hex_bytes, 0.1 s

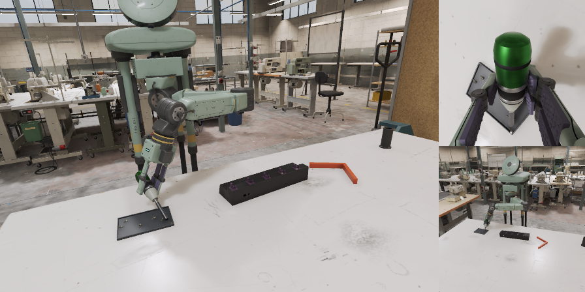R -239 365 667, -37 91 -19, 59 39 71, 37. Base. Camera 429, -2 34 94, 100 6 0

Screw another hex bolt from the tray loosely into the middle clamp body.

7FE80A7F7800800800D4C800800800
